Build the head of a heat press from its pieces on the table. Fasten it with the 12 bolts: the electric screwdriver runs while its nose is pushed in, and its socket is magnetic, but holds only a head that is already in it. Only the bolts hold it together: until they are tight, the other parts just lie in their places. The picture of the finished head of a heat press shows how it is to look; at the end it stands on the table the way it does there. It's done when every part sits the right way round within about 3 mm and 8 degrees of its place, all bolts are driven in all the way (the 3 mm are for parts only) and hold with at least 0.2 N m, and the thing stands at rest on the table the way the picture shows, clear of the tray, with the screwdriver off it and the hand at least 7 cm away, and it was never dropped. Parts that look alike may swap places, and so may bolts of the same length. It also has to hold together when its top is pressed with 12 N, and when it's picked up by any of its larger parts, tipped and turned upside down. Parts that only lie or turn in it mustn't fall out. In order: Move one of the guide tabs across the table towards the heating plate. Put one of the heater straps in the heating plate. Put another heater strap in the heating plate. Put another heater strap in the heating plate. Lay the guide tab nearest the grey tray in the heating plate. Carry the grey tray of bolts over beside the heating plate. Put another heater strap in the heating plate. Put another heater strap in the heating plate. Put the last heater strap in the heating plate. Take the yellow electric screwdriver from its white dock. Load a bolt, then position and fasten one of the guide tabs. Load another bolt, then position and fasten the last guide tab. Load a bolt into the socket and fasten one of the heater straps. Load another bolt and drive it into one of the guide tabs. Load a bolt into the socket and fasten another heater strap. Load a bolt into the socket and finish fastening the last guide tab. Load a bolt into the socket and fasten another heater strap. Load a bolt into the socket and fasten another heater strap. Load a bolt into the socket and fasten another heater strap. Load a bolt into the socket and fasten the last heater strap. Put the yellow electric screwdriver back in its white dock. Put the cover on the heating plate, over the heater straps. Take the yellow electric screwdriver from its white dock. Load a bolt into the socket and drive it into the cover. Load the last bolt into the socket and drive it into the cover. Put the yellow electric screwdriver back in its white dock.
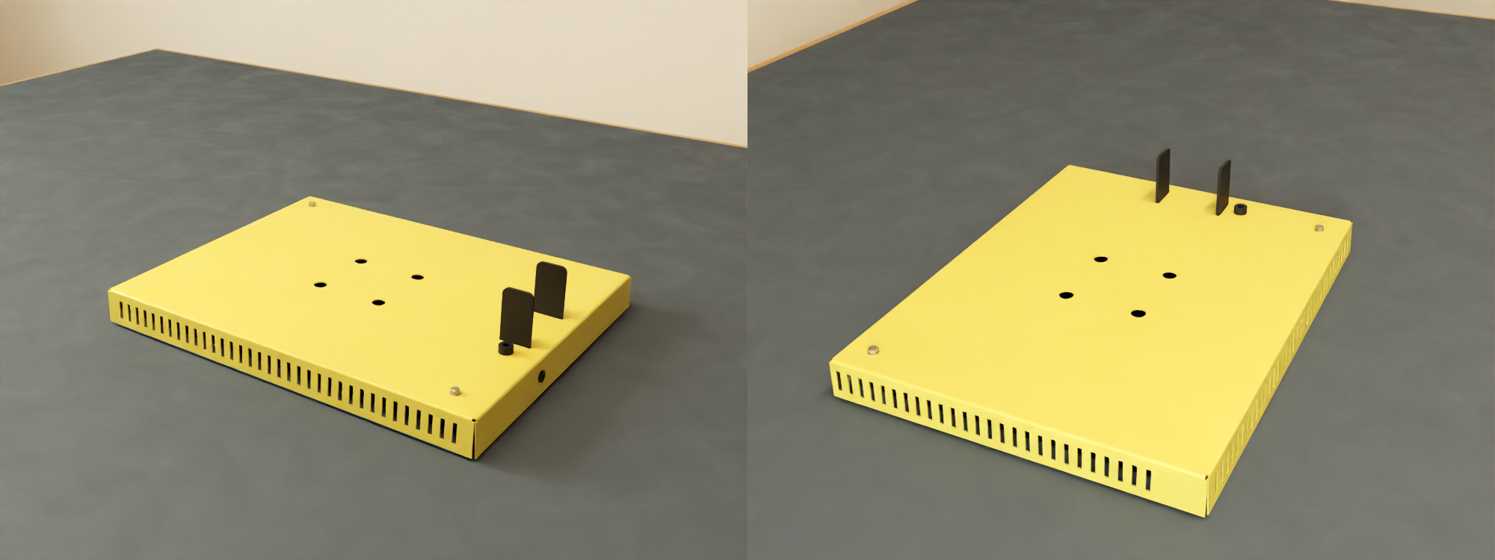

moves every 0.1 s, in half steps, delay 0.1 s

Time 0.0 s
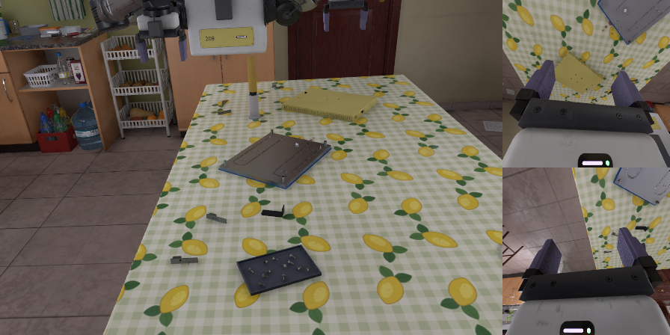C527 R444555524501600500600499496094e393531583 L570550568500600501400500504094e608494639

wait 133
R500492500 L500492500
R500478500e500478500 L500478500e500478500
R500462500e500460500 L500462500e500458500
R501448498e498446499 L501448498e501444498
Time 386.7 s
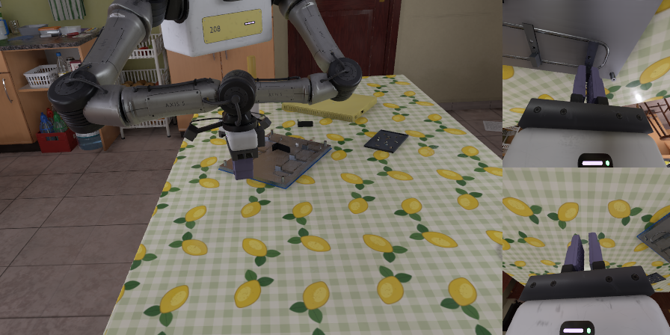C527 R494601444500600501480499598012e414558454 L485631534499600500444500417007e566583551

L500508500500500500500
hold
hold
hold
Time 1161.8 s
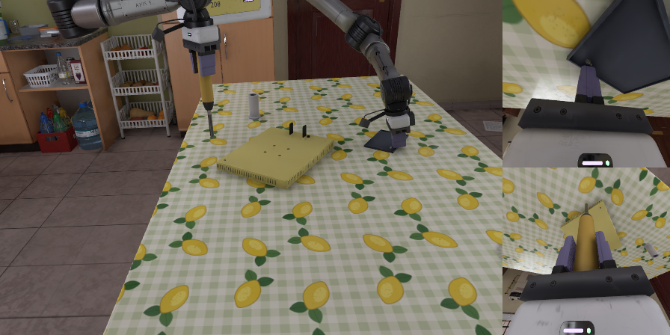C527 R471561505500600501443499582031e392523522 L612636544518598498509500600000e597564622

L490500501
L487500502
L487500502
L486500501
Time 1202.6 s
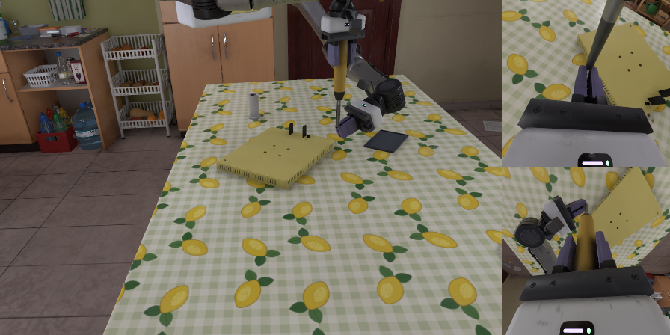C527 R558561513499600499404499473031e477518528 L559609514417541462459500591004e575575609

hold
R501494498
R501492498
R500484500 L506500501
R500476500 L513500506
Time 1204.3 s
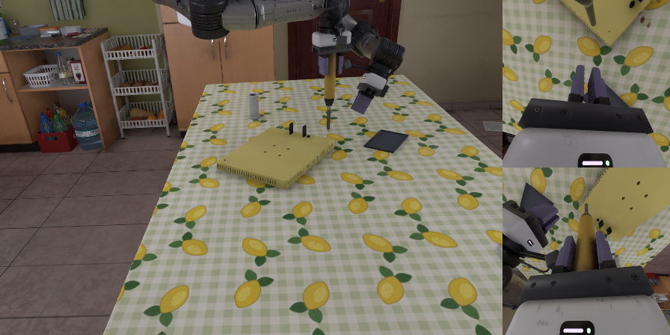C527 R556577544500600499404499473031e476530529 L579605546458589481511526596011e600569637

R499540525 L548484583512546446500
R499528509 L539484568513540456500
R500514500 L528488547511530470500
L518492528510520480500
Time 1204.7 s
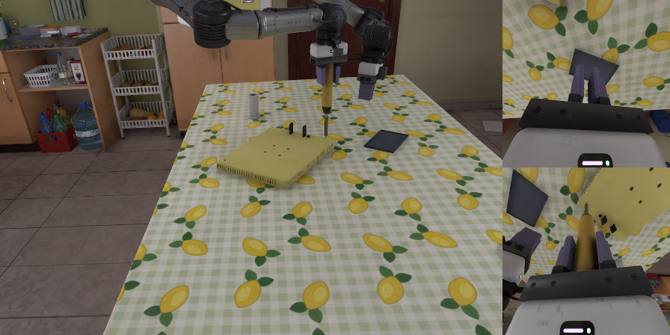C527 R556585550500600499404499473031e476535531 L588602564492600495549508587011e609561646

L510496515506512490500
hold
L502500501
hold
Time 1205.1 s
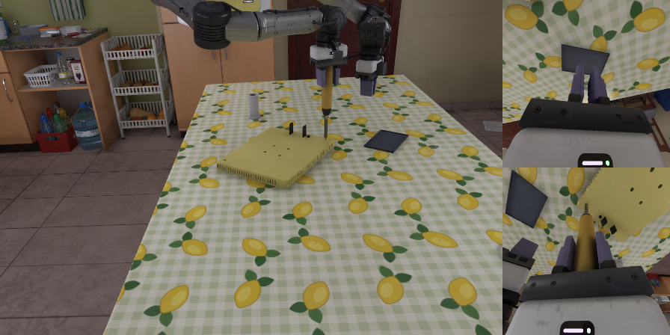C527 R555586550499600499404499473031e476536531 L591601568501600500558500582011e611558647

hold
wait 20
R499502497
R499504497
R498504499
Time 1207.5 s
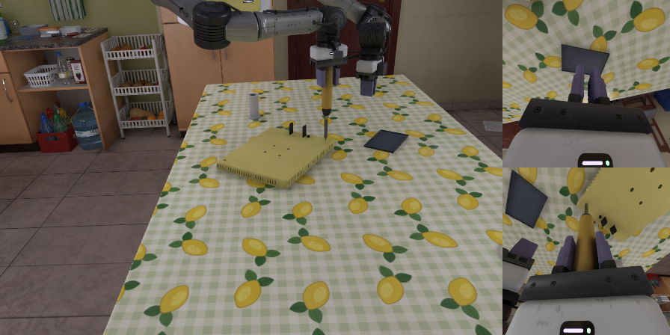C527 R555586550499600499404499473031e476536531 L591601568501600500557500582011e611558647

R499502502
R497504501
R497504501
R497504498502500501500
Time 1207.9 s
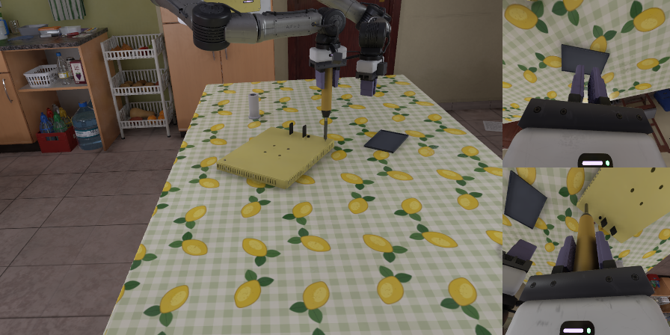C527 R555587550500600499404500473031e476537531 L591601568501600500557500582011e611558647

hold
R499504497
R502504501
R501504503
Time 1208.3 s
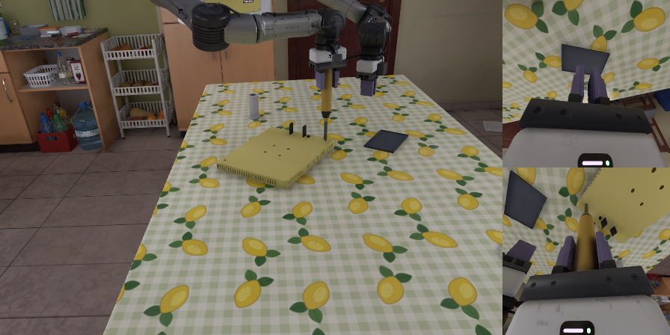C527 R555588549500600500404500473031e475537531 L591601568501600500557500582011e611558647

R499504506
R495504504
R495504501
R495504497
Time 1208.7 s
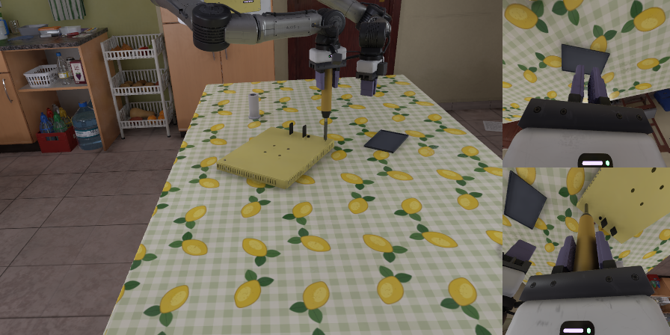C527 R555588550500600499404500473031e476537531 L591601568501600500557500582011e611558647

R499506497
R503506499
R502504504
R499504506
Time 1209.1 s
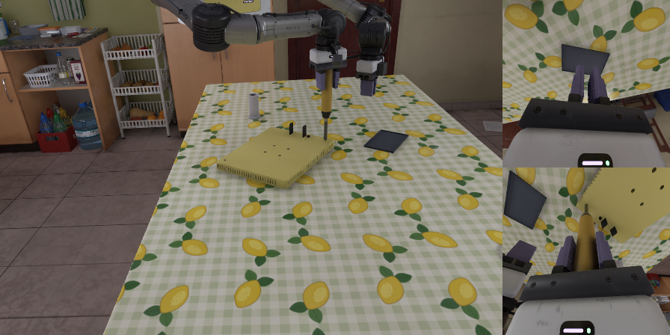C527 R555588549500600500404500473031e476537531 L591601568501600500557500582011e611558647

R494506506
R496508502
R498508499
hold
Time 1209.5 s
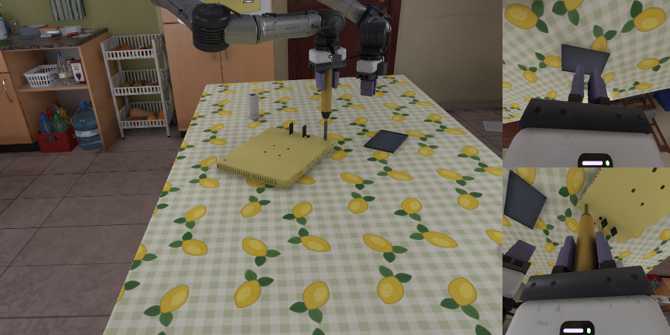C527 R555588550500600500404500473031e476537531 L591601568501600500557500582011e611558647

hold
hold
hold
hold
